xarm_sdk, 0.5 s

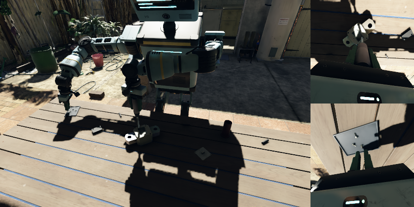R 366 -656 36, 6 -19 -98, 94 33 -1, 12. L 473 -85 206, 0 0 -100, -17 -99 0, 33. Base. Camera 1108 221 690, -79 -26 -55, -28 96 -4
right.set_servo_cartesian([366.5, -656.0, 36.3, -179.6, 11.5, 109.5])
right.set_gripper_position(92)
left.set_servo_cartesian([473.0, -85.2, 205.5, 180.0, 0.2, -9.9])
left.set_gripper_position(252)
base.move(0.0, 0.0, 0.0)

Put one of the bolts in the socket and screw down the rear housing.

right.set_servo_cartesian([366.5, -655.7, 36.6, -179.6, 11.6, 109.5])
left.set_servo_cartesian([472.1, -83.2, 194.1, 180.0, 0.2, -9.9])
left.set_gripper_position(175)
base.move(0.0, -0.1, 0.0)
